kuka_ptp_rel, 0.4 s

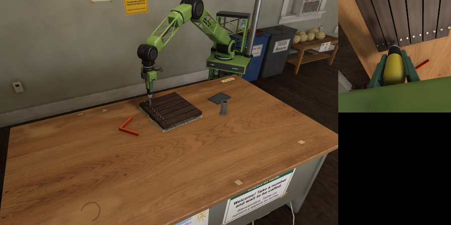R joints 12 52 66 0 63 19, 1038 -211 169, 0 0 -100, 51 86 0, 33. Torso joints 569. Base. Camera 2145 478 876, -74 -37 -56, -44 90 -1

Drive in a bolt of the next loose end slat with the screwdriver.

PTP_REL {A1 -0.02, A2 -0.15, A3 0.01, A4 -0.01, A5 0.12, A6 0.02}
GRIP(0.3)
